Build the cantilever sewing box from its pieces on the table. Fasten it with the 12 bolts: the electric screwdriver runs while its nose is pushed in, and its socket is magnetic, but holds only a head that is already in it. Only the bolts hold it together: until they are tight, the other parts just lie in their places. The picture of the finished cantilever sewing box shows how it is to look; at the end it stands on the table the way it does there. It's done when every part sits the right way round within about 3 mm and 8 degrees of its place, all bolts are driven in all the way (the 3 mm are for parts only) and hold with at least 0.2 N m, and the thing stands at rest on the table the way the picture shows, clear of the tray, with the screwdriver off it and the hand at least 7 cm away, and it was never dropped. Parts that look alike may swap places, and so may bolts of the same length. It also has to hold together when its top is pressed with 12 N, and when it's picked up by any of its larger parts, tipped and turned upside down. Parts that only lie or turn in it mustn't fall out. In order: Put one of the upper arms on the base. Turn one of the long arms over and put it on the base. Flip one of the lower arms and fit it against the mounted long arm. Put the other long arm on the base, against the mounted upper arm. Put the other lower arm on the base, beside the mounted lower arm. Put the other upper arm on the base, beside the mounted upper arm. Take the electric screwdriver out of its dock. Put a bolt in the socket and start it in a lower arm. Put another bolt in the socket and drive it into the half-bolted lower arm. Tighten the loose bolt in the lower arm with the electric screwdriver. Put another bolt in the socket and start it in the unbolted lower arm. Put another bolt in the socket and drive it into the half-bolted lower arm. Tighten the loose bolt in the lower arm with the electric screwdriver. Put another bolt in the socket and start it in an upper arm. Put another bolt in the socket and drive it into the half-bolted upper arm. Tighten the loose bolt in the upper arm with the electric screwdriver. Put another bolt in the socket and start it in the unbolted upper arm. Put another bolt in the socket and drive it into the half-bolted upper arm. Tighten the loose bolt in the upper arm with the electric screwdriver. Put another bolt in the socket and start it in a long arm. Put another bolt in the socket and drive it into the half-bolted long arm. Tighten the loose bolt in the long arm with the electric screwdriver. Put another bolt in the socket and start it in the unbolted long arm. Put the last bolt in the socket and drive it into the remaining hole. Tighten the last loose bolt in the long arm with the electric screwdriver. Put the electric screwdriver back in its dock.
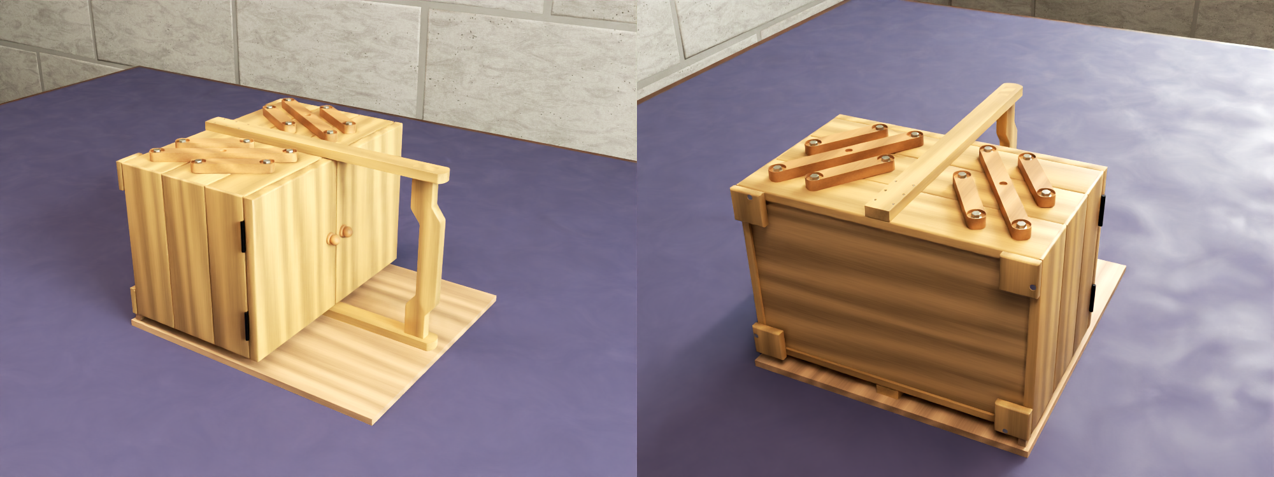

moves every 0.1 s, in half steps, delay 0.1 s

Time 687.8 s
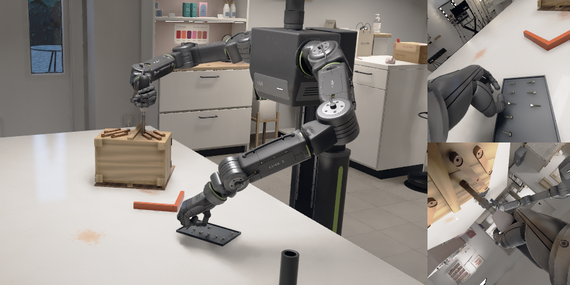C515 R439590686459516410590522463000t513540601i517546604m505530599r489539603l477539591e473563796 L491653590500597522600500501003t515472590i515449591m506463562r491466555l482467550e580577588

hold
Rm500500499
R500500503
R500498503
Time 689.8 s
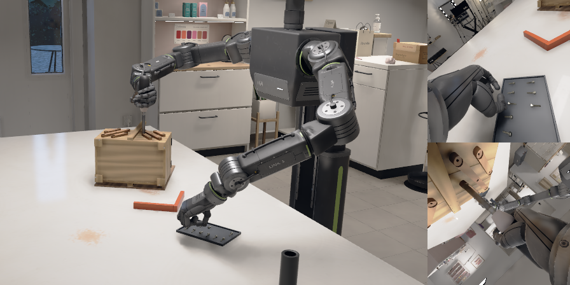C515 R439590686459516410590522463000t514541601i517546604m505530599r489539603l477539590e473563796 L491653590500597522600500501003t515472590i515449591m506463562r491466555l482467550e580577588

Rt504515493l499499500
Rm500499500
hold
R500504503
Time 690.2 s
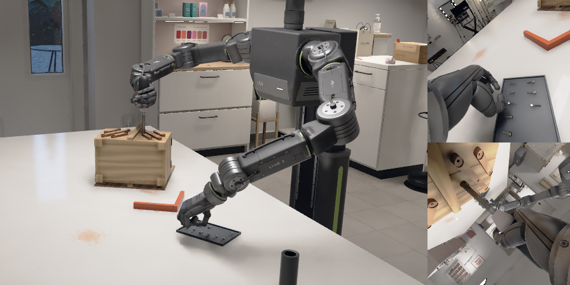C515 R439591686459516410590522463000t513541601i517546604m505530599r489539603l477539591e473563796 L491653590500597522600500501003t515472590i515449591m506463562r491466555l482467550e580577589

hold
hold
Rm500499499
R500504503t504516493
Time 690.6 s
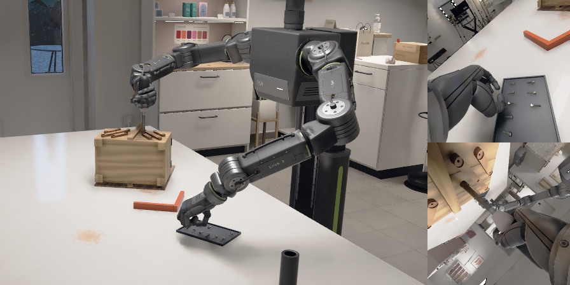C515 R439591686460516410590522463000t514540601i517546604m505530599r489539603l477539591e473563796 L491653590500597522600500501003t515472590i515449591m506463562r491466555l482467550e580577588

hold
R501502501
R501498501
R500496503
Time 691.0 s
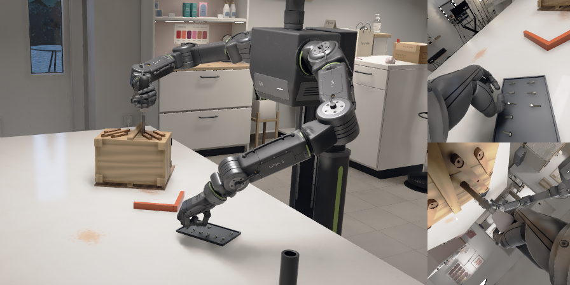C515 R439591686459516410590522463000t514540602i517546604m504530599r489539603l477539591e473563796 L491653590500598522600500501003t515472590i515449591m506463562r491466555l482467550e580577588

R500496503
hold
hold
hold
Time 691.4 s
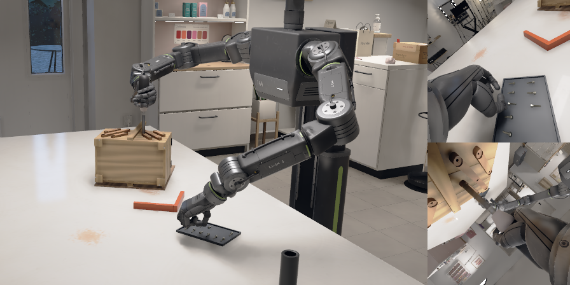C515 R439590686459516410590522463000t514540602i517546604m504530599r489539603l477539591e473563796 L491653590500598522600500501003t515472590i515449591m506463562r491466555l482467550e580577588

hold
Rl500499500
hold
R501498501
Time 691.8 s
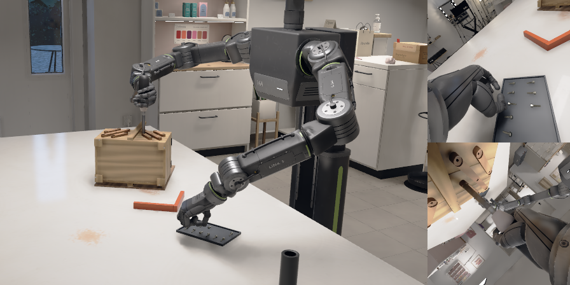C515 R439590686459516410590522463000t514540602i517546604m504530599r489539603l477539591e473563796 L491653590500598522600500501003t515472590i515449591m506463562r491466555l482467550e580577588

R501496501l500498499
R501492501i499483491
R501490501
R501488501
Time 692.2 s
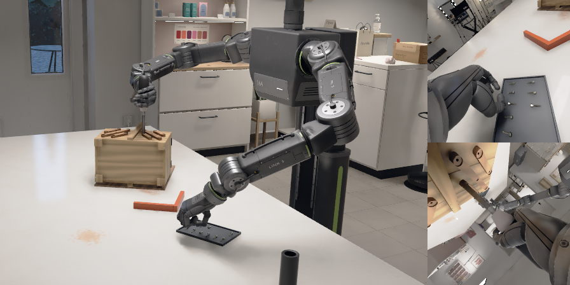C515 R439590686459516410590522463000t514540602i519546604m504530599r489539603l477539590e473563796 L491653590500597522600500501003t515472590i515449591m506463562r491466555l482467550e580577588

Ri497485493
Ri497486494
Rl500499500
Ri495487494
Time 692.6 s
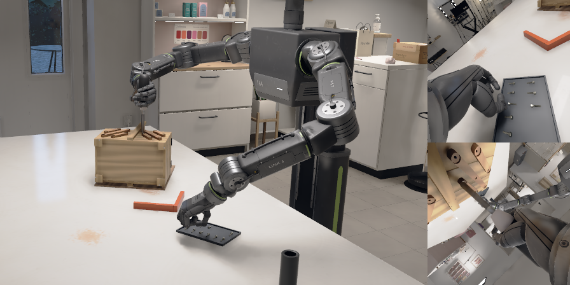C515 R439589686459516410590522463000t515540602i522545603m504530599r489539603l478539590e473562796 L491653590500598522600500501003t515472590i515449591m506463562r491466555l482467550e580577588

Rl500498499
Rt502515493i496485493
Ri501481491
Rt503516492i500481490
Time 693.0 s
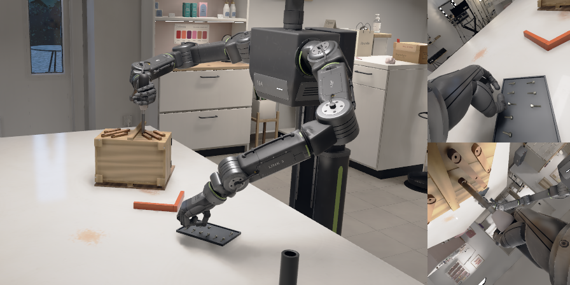C515 R439589686459516410590522463000t514540602i518547604m504530599r489539603l477539590e473562796 L491653590500598522600500501003t515472590i515449591m506463562r491466555l482467550e580577588

Ri498483492
hold
Rt503515493
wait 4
Ri498483491
hold
hold
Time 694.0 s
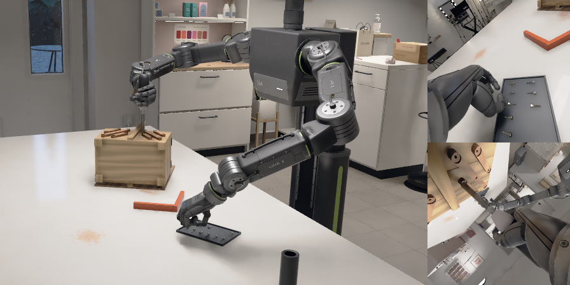C515 R439589686459516410590522463000t514540601i518546604m504530599r489539603l477539590e473562796 L491653590500598522600500501003t515472590i515449591m506463562r491466555l482467550e580577588

Ri499482491
hold
Rl499500500
Ri498483492
Rl500499500
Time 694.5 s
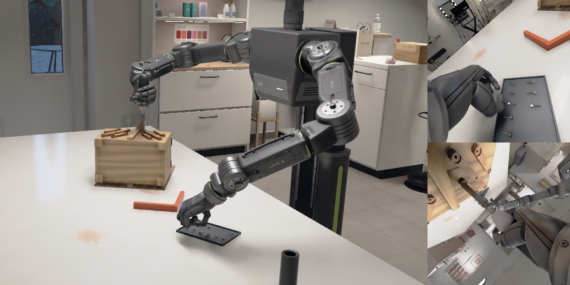C515 R439589686459516410590522463000t514540601i519546604m504530599r489539603l477539590e473562796 L491653590500598522600500501003t515472590i515449591m506463562r491466555l482467550e580577588

hold
hold
hold
hold
Ri498483491
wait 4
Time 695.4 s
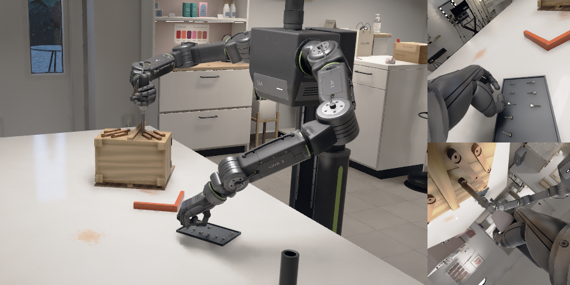C515 R439589686459516410590522463000t514540602i517546604m504530598r489539603l477539590e473562796 L491653590500598522600500501003t515472590i515449591m506463562r491466555l482467550e580577588

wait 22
Rm500500501l501498500
hold
hold
Rm500500499
hold
hold
hold
hold
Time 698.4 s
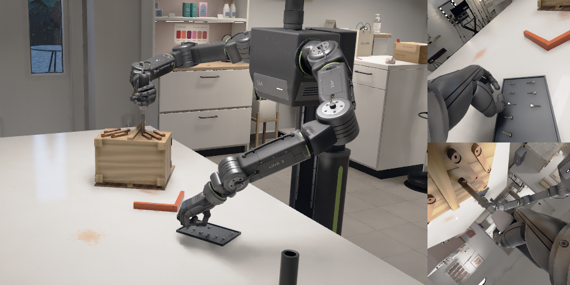C515 R439589686459516410590522463000t514540602i517546604m504530599r489539603l477538591e473562796 L491653590500598522600500501003t515472590i515449591m506463562r491466555l482467550e580577588

hold
hold
hold
hold
Rl502498499
hold
Rt503516493m500500501
hold
hold
Rt503517492
hold
hold
Rm500500499
hold
hold
hold
hold
hold
hold
hold
hold
Rm500500501
hold
hold
hold
hold
hold
Rl501499499
hold
Rm500500499
hold
hold
Rl500499500
hold
hold
hold
hold
hold
Rm500500501
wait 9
L503500503
Rm500499499 L503502506
L503504509
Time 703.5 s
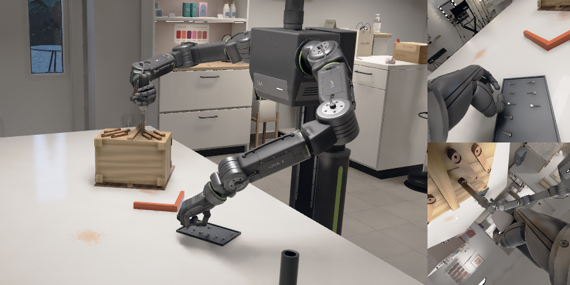C515 R439589686459516410590522463000t514540602i517546604m504530599r489539603l477539591e473562796 L491653590500598522600500501003t515472590i515449591m506463562r491466555l482467550e580577588

L501506510
L501506510500502500500
L503506511
L503506511
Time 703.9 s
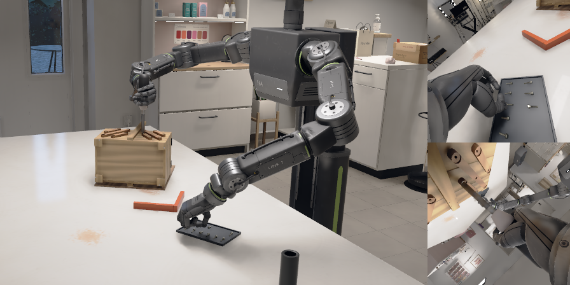C515 R439589686459516410590522463000t514540602i517546604m504530599r489539603l477539591e473562796 L491655592500598522600500501003t515472590i515449591m506463562r491466555l482467550e579578589

L503506511
L503506511
L503506509500502500500
Ri499484492 L503504509
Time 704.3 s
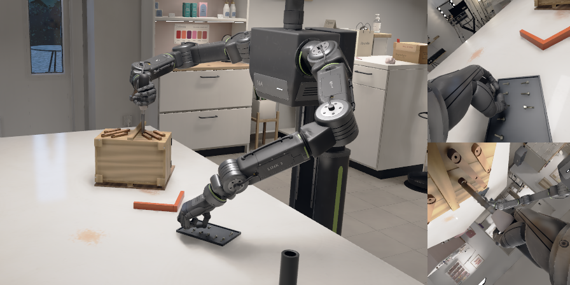C515 R439589686459516410590522463000t514540602i517546604m504530599r489539603l477539591e473562796 L491656593500598522600500500003t515472590i515449591m506463562r491466555l482467550e579578589

L503504506
L501506504
Rt502516493i497486494l501498499 L503508503
L501496501
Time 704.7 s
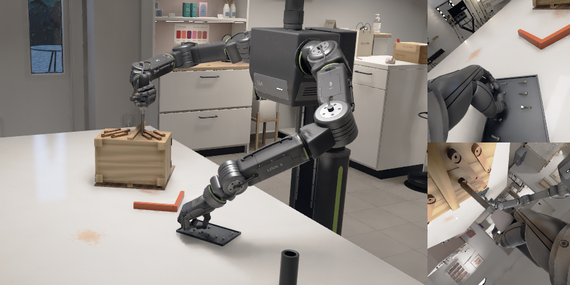C515 R439589686459516410590522463000t514540602i520545603m504530599r489539603l477539591e473562796 L491657594500597522600500500003t515472590i515449591m506463562r491466555l482467550e579579589

hold
Ri496486493
L503496500
Rt502516493i495487494l501499500
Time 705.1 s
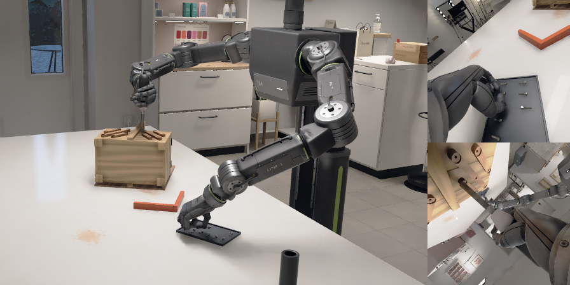C515 R439589686459516410590522463000t515540602i524543603m504530599r489539603l478539590e473562796 L491656594500597522600500500003t515472590i515449591m506463562r491466555l482467550e579579589

Ri493491496l501498499
Ri495488495 L501500501
Ri499483492l501498499 L501504501
Ri499482491l500499500 L501506501
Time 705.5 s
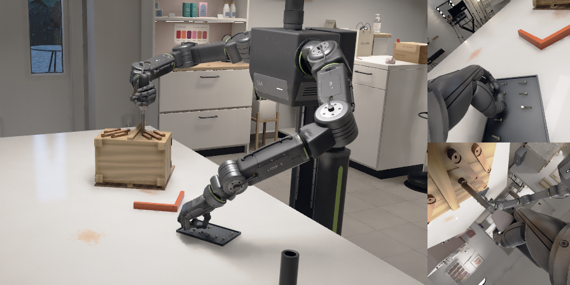C515 R439589686459516410590522463000t514540602i518546604m504530599r489539603l478538590e473562796 L491657594500597522600500500003t515472590i515449591m506463562r491466555l482467550e579579589

Ri499483491 L501510501
L501510501
hold
Rt504517492 L503504500
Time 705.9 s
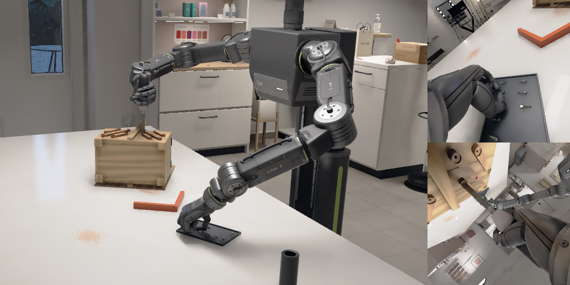C515 R439589686459516410590522463000t513540602i517546603m504530599r489539603l477539590e473562796 L491658594500597522600500500003t515472590i515449591m506463562r491466555l482467550e579580590

L503502500
L501502501
L501502501
L501502501
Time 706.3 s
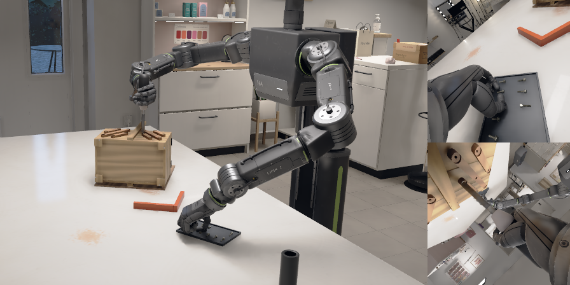C515 R439589686459516410590522463000t513540602i516546603m504530599r489539603l477539590e473562796 L491659594500597522600500500003t515472590i515449591m506463562r491466555l482467550e578580590

hold
L501502501
hold
L501498501
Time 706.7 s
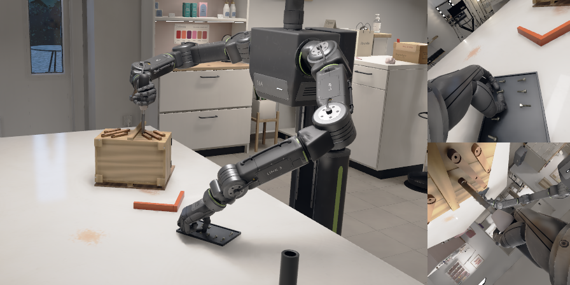C515 R439589686459516410590522463000t513540602i516546603m504530599r489539603l477539590e473562796 L491659594500597522600500500003t515472590i515449591m506463562r491466555l482467550e578580590

Rl500499500 Lt500500501
hold
hold
hold
